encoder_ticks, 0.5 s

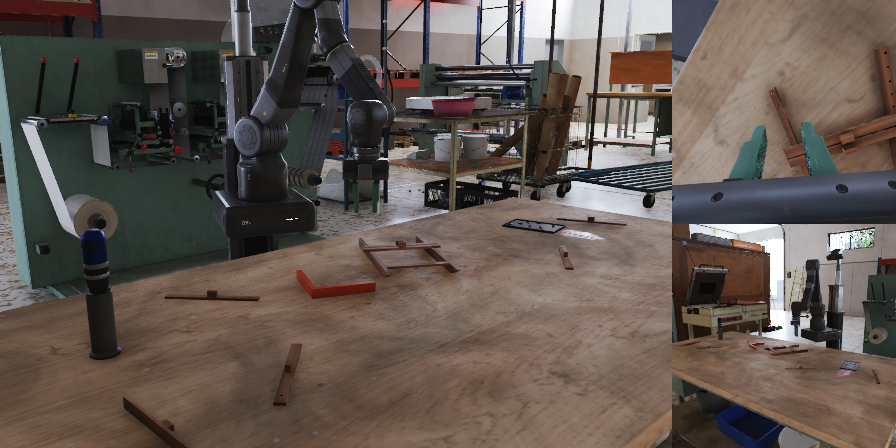R joints -36 36 104 0 40 60, 427 186 105, 0 -1 -100, 41 91 -1, 34. Torso joints 439. Base. Camera 1850 -340 420, -93 29 -23, 30 95 -1
1637,2457,3232,2045,2503,2735,34,439,0,0,2048

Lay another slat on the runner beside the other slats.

1637,2457,3232,2046,2503,2735,34,439,81,-138,2048
